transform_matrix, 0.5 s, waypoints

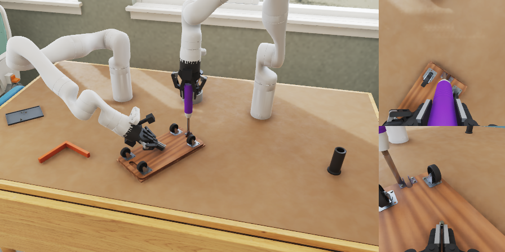R 430 -36 40, -26 72 -64, 94 34 0, 2. L 294 47 201, 3 -4 -100, 0 100 -4, 35. Camera 1430 303 868, -80 -18 -57, -22 98 0
right matrix: -0.220 0.940 -0.261 0.430 0.600 0.342 0.723 -0.036 0.769 0.002 -0.639 0.040; gripper: 0.002
left matrix: -1.000 0.002 0.027 0.294 0.001 0.999 -0.043 0.047 -0.027 -0.042 -0.999 0.201; gripper: 0.035

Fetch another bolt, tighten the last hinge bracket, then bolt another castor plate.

right matrix: -0.220 0.940 -0.260 0.430 0.604 0.340 0.721 -0.036 0.766 0.002 -0.642 0.036; gripper: 0.000
left matrix: -1.000 0.001 0.028 0.296 0.000 0.999 -0.049 0.047 -0.028 -0.049 -0.998 0.218; gripper: 0.027
